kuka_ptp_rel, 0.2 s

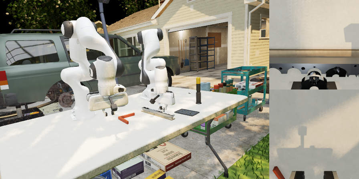R joints -5 13 -3 128 2 47 5, 570 -431 160, -13 4 -99, -26 -97 0, 24. L joints 47 27 -10 126 8 27 -58, 500 28 66, 0 1 -100, -100 0 0, 30. Camera 1389 -882 447, -78 60 -19, 62 78 -8

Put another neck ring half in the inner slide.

L: PTP_REL {A1 -0.42, A2 -0.09, A3 0.08, A4 0.66, A5 0.06, A6 -0.58, A7 -0.44}
L: GRIP(24.5)
